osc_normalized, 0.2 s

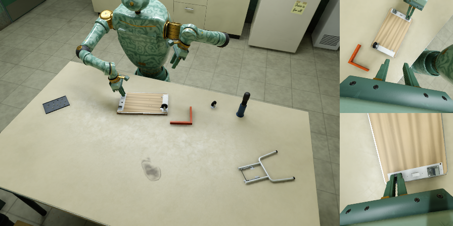R 532 28 799, -7 24 -97, 96 30 0, 7. L 403 321 1014, 21 -36 -91, -87 -50 0, 37. Base. Camera 1450 644 1854, -62 -20 -76, -31 95 1

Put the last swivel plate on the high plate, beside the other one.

[0.001, 0.001, -0.015, 0.000, 0.000, 0.000, 1.00, 0.000, 0.000, 0.000, 0.000, 0.000, 0.000, 0.32, 0.000, 0.000, 0.000]
